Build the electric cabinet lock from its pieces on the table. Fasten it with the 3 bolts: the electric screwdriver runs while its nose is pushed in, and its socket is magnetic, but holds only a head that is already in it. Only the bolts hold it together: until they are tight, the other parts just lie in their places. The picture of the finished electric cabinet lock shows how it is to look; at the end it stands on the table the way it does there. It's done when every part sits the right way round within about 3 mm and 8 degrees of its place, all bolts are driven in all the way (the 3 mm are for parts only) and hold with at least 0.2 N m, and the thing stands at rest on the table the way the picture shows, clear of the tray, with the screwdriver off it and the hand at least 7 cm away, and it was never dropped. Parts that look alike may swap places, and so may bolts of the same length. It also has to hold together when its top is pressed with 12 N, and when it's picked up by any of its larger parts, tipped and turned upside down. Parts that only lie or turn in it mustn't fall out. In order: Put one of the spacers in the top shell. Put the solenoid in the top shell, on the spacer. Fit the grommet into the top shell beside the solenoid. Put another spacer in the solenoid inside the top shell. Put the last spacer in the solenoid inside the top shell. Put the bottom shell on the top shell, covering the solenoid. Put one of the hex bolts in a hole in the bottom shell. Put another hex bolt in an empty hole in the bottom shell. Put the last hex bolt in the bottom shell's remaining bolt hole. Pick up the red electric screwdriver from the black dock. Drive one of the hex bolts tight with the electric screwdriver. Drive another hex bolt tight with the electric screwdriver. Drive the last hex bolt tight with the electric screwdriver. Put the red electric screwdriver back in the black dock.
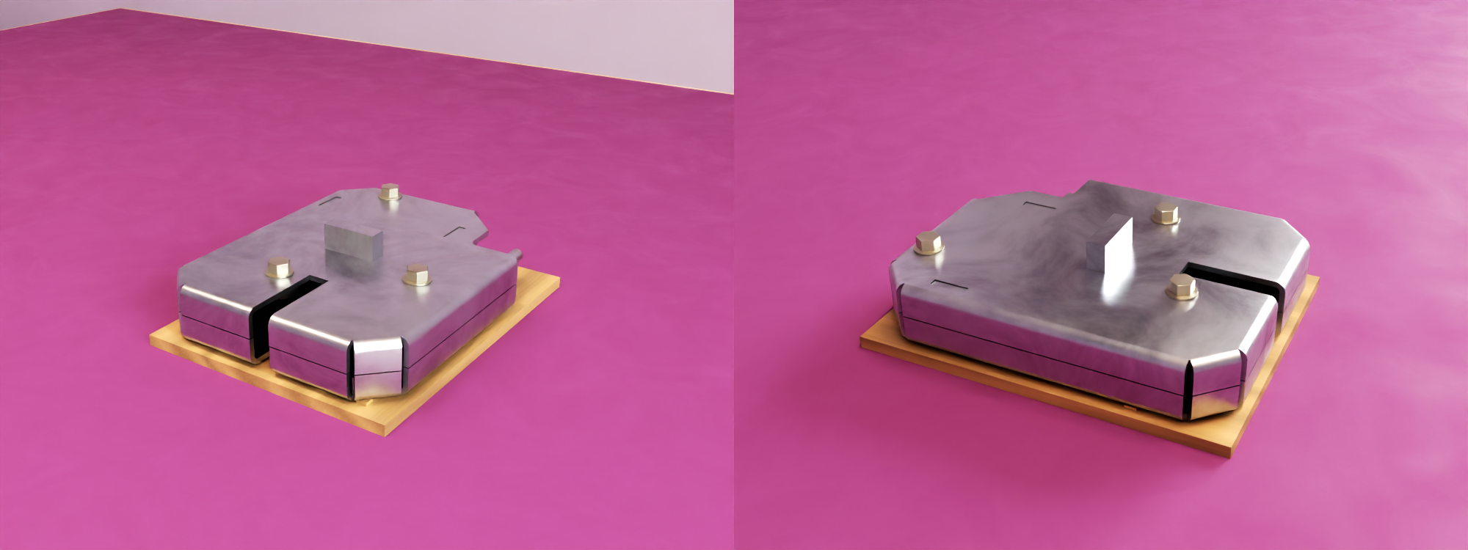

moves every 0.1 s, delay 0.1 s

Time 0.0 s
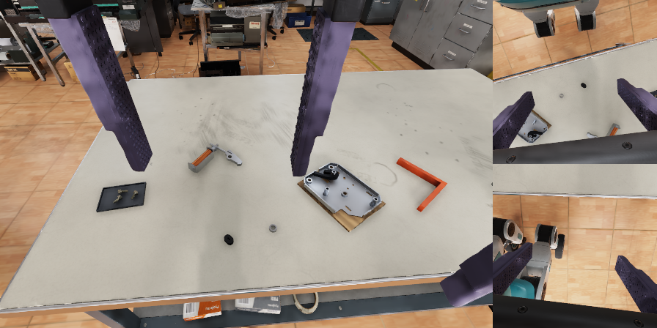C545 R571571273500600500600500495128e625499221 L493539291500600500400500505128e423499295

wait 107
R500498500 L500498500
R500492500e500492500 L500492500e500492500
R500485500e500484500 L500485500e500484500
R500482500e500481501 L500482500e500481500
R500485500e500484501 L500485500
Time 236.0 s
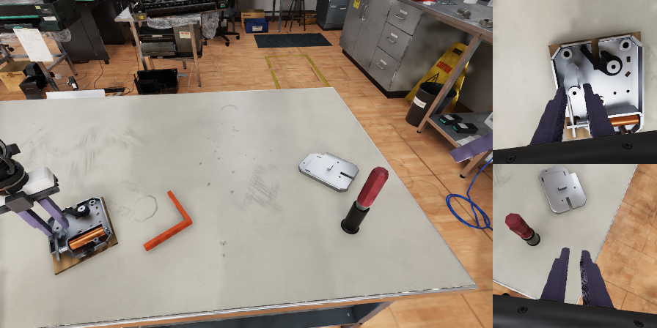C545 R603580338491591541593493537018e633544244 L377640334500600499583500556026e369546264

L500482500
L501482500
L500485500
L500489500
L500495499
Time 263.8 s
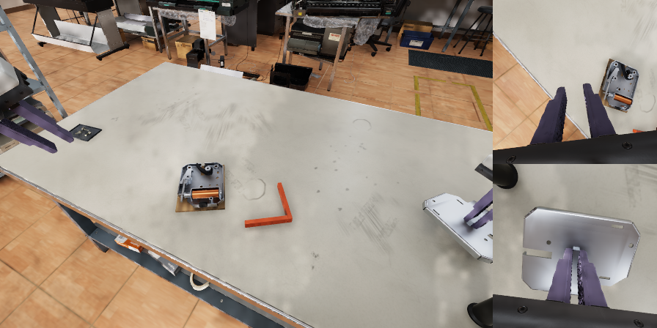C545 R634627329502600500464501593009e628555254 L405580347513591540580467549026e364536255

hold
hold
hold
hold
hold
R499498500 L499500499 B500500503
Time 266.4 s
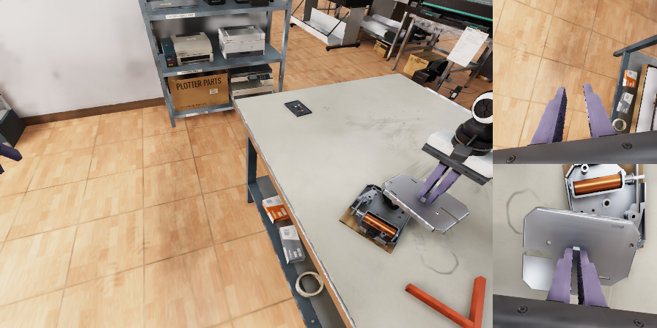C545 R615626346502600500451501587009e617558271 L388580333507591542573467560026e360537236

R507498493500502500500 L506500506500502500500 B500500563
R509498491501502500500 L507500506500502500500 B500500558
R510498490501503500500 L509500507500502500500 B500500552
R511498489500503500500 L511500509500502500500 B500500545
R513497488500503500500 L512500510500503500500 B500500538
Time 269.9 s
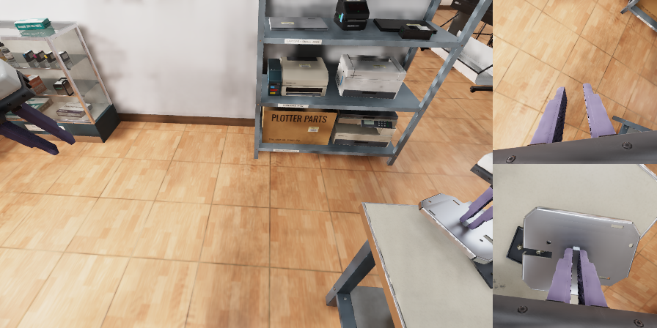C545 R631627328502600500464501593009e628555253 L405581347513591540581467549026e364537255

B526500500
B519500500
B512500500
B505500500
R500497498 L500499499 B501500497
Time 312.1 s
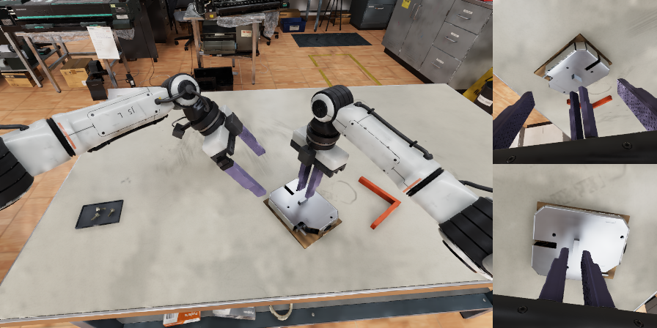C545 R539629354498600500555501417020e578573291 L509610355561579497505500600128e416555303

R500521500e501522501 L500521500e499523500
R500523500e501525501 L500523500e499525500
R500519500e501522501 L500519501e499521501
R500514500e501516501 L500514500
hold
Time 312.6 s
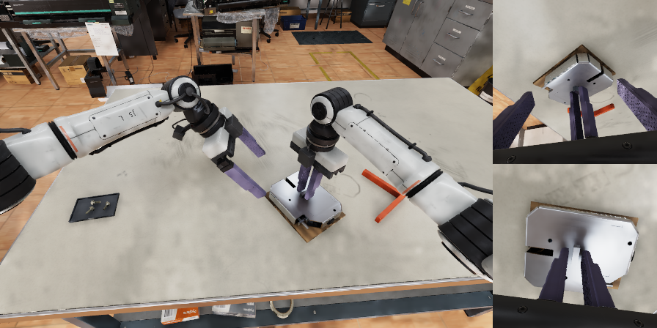C545 R539630354498600500555501417020e578573290 L509611355561579497505500600128e416556302

hold
hold
hold
hold
hold
hold
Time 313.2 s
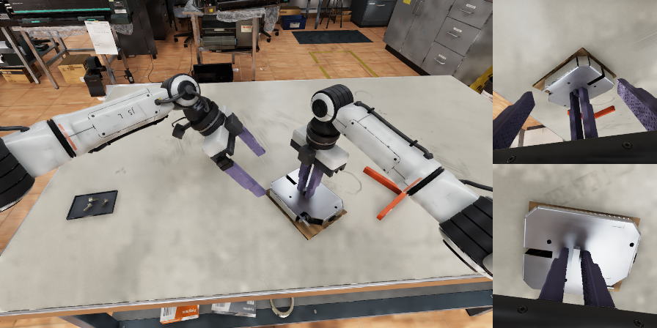C545 R539629355498600500555500417020e578573291 L509610355561579497505500600128e416556303

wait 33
R501501500 L499501501500500500491
R501497500 L496501501501501500500
R503492500501500500500 L492500500503503501481
R506486499503500500500 L486500499505506502500
R511481497505500501500 L481501499506509504490
R517477496506500502500 L476501499507511505500
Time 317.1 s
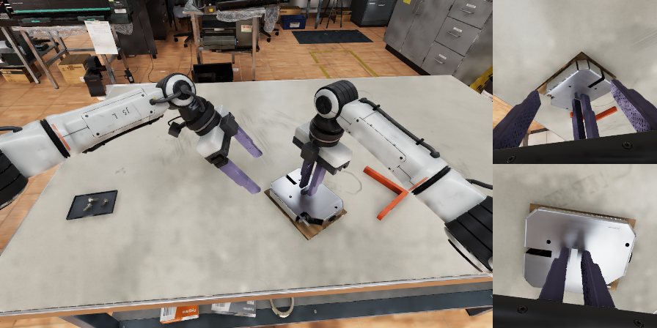C545 R541624354498600503555503417020e583573289 L504610355559581497511495599100e413555302

R523474495508500502500 L471501500508513505491
R528472494510500502500 L469502500509514505500
R530471493511500502500 L469502500509514505490
R531470492510500502500 L468502500509515506500
R531468492510500502500 L467502500509515506491
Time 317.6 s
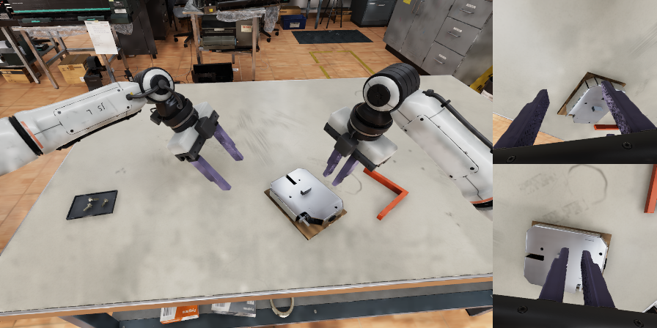C545 R555609351494597522555521419020e602572279 L488611355550586497537481591080e405553299

R531467493511500503500 L467501499508515506500
R531467493511500503500 L468502499507515506490
R532468492511501502500 L468503499507515505500
R532468493511501502500 L467504500507516505491
R533467492511500502500e529486467 L467504499507516506500
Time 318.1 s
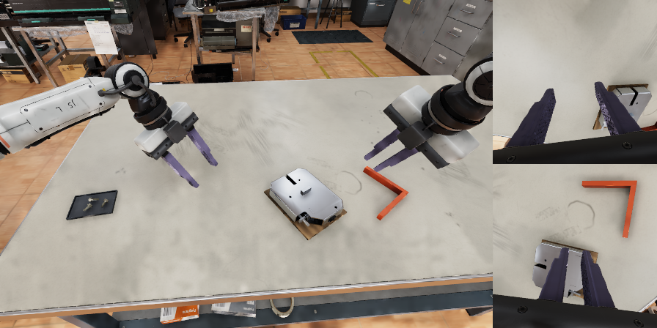C545 R573590346490590543553541426020e618568263 L469612355540591498564473572053e398550295

R533468492511500503500 L467504499506516506494
R531470492511500503500 L467504500506516506500
R528473493510500502500 L467504501506516506500
R524478494508500502500 L467505500505516506500
R519483495506500501500 L467505500505516506500
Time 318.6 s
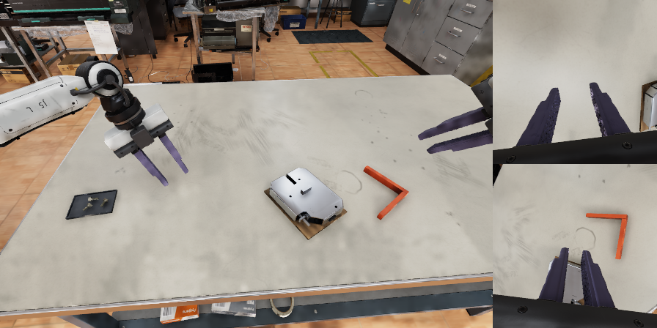C545 R590573342487578560550558436020e631559243 L451614355529596498586474544046e392549292

R513489497505500501500 L467506499504516506500
R507494499 L468506499504517506500
R503498500501500500500 L468506500504517506500
R501499500 L468507500503517506500
L467507499503516506500
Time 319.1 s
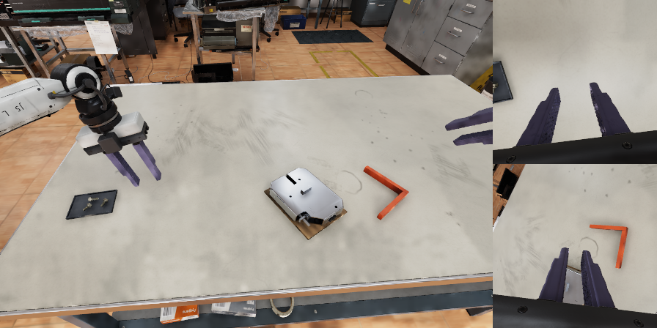C545 R595569341485574565550562440020e633556238 L434617354519598498597481516046e388548289

L468507499503516506500
L467508499502517506500
L468509499502517506500
L469509500502516505500
L473509500501515505500e496497497
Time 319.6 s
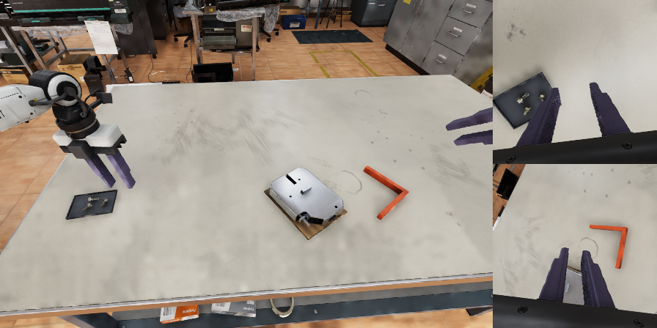C545 R595569341486574565550562440020e633556238 L414622354506600499598493480046e383548284

Re500499500 L477511500501512505500
L482512500501509503500
L488513500500506502500
L493512500500503502500
L498508500
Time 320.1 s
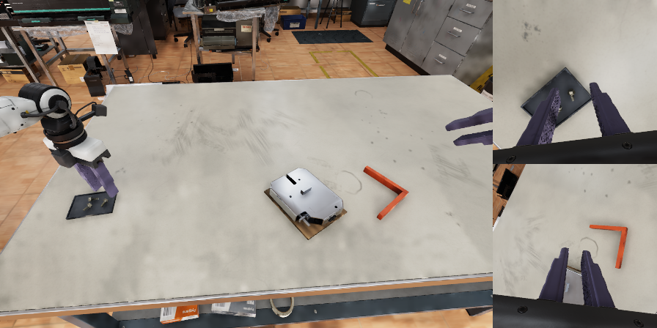C545 R595569341486574565550562440020e633556238 L404628354501600499593499462046e383548284

L500505500500500500500
L500503500
hold
hold
hold
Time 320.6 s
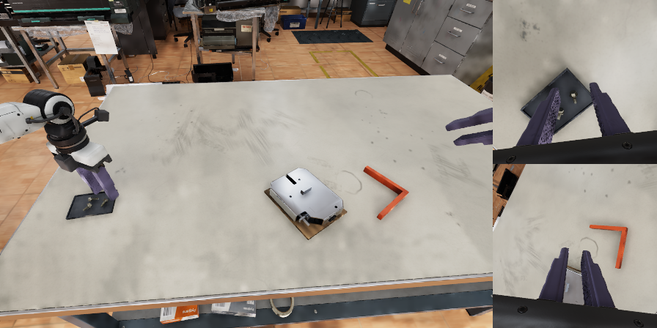C545 R595569341486574565550562440020e633556238 L404631354500600500592500462046e383549284

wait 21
L500500500500500500473
hold
hold
hold
hold
hold
hold
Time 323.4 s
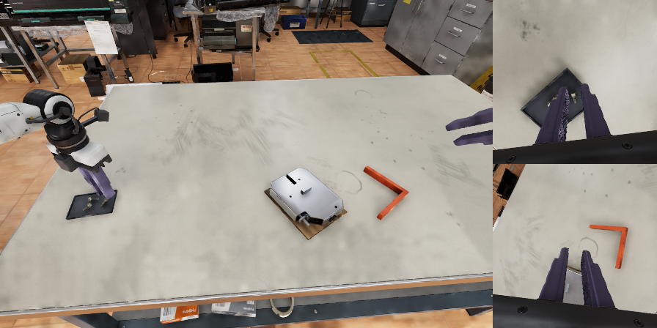C545 R595569341486574565550562440020e633556238 L404631354500600500592500462019e383549284

L499502501500499500500
L499504502500498500500
L499507502500498500500
L499509502500498500500
L499509501500498500500
L500508501
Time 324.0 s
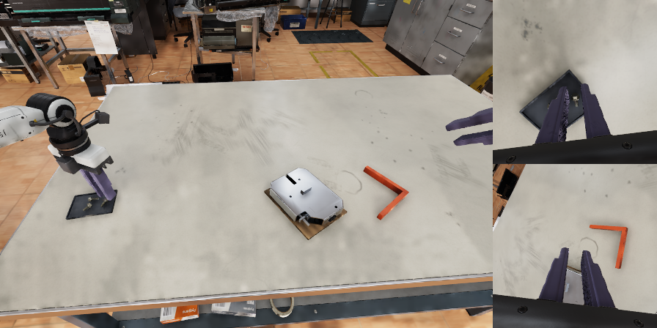C545 R595569341486574565550562440020e633556238 L403634355500600499594500465019e384551285

L500507501
L500504500
hold
L500501500500500500481
hold
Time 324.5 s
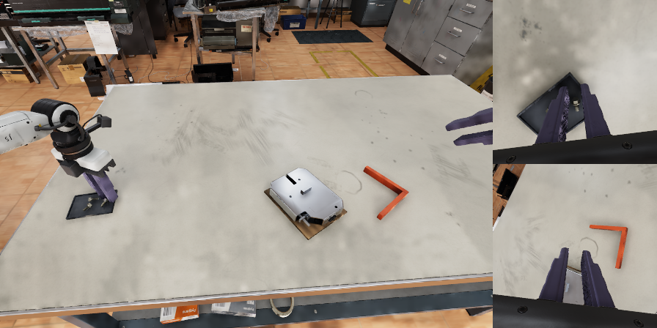C545 R595569341486574565550562440020e633556238 L403636355500600500594500465019e385552285

hold
hold
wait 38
R499500500500500500517
R499501501499500501500 L499500500
R498502501499501503535 L499497500
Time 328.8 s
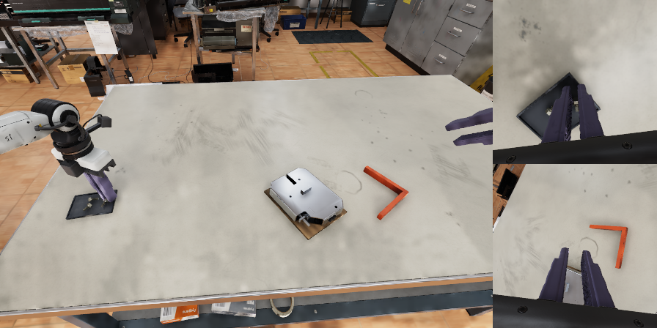C545 R595569341485575565549562439028e633557238 L403636355500600499594500465010e385552285

R496504502498501505500 L500491500
R495507502496500507523 L502486500
R494509503495501511500 L507484501501501498500
R491512504494501513517 L514483501501503496500
R490513504492501514500 L523484501502504494500
